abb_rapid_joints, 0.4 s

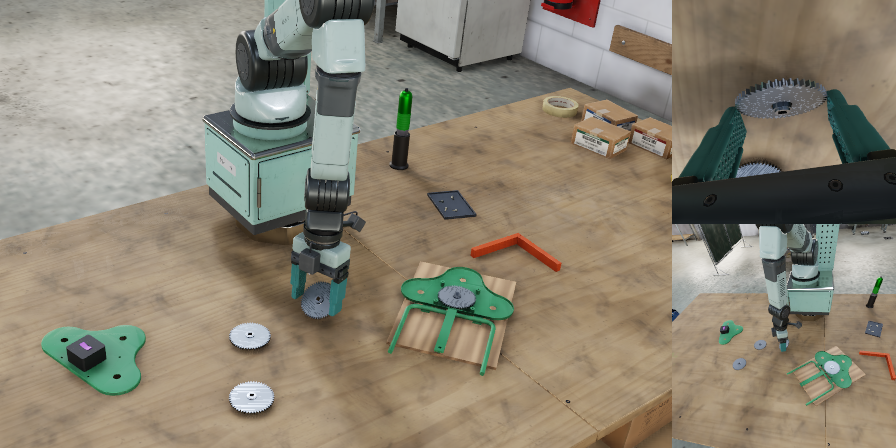R joints 12 49 -3 131 20 -2 35, 329 -127 806, 2 -6 -100, 93 36 0, 73. Camera 1353 -860 1736, -68 51 -52, 57 82 5
MoveAbsJ [11.8,48.8,-3.0,131.4,20.1,-2.1,35.3], vmax, fine, tool0;
g_MoveTo 72.9;

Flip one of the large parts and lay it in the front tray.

MoveAbsJ [24.0,50.9,4.3,120.1,14.0,18.4,27.6], vmax, fine, tool0;
g_MoveTo 69.0;
